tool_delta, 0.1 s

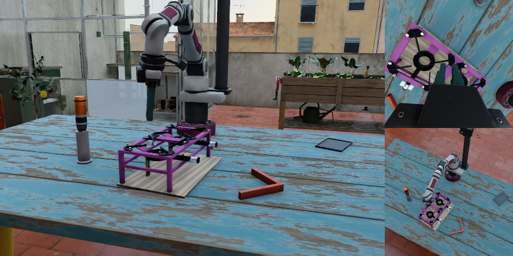R -122 190 919, -11 98 15, -19 -16 97, 13. Camera 364, 0 24 97, 100 -1 0

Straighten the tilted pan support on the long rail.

R464471510509490503500
